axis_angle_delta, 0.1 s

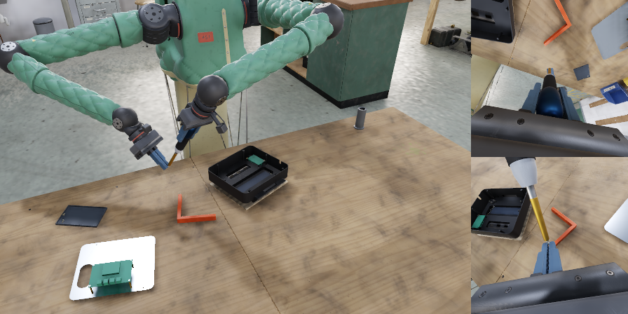R 610 -378 148, 54 45 -71, 64 -77 0, 2. L 688 -311 293, -41 -34 -85, 38 -91 18, 34. Camera 1693 -548 913, -76 31 -57, 39 92 -2

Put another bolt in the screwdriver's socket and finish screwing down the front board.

right position: 0.0 0.1 0.2; rotation: 0.50 -0.82 0.28 0.3; gripper: 0.0
left position: -0.1 0.0 0.0; rotation: -0.44 -0.33 -0.84 7.8; gripper: 0.0
